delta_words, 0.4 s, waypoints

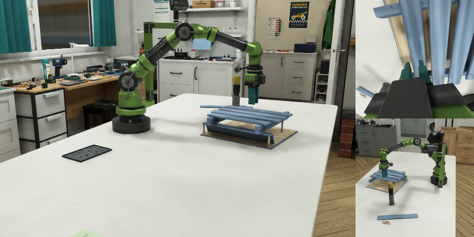R 329 304 1541, 2 100 2, -58 3 -82, 22. Camera 430, 0 24 97, 100 0 0

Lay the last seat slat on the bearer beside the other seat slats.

R left 47 up 35 away 74 tipaway 3 ccw 5 tipright 4 close 20
